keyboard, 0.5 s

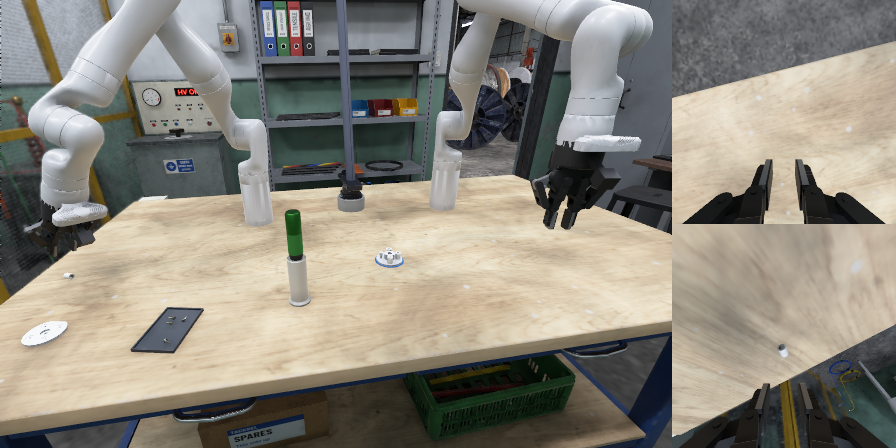R -638 318 643, -50 84 19, -50 -10 -86, 30. L 433 244 567, 0 100 0, -100 0 8, 24. Camera 415, -1 40 92, 100 2 0

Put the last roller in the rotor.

R> a3 f16 w1 i4 q8 l3 x1
